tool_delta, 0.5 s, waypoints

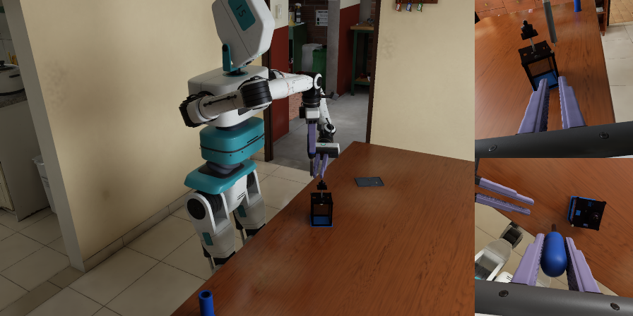R 248 664 1541, 2 100 1, -9 1 -100, 32. L 288 819 1613, -30 38 -88, -94 7 35, 16. Base. Camera 1700, -2 41 91, 100 5 0

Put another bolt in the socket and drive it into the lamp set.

R569584503503511502490 L424410409489437522500 B500500500
